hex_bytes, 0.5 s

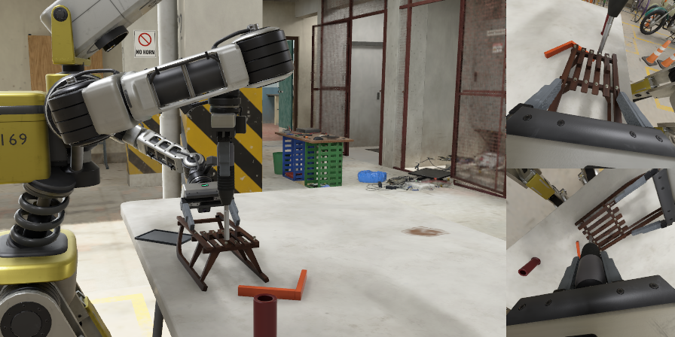R -59 189 1152, 1 100 0, 2 0 100, 37. L -95 340 1277, 30 52 -80, -93 0 -36, 103. Base. Camera 447, 0 16 99, 100 0 0

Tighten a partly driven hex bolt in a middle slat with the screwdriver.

7FA7FD851801815803C0C800800800800800800108800800800
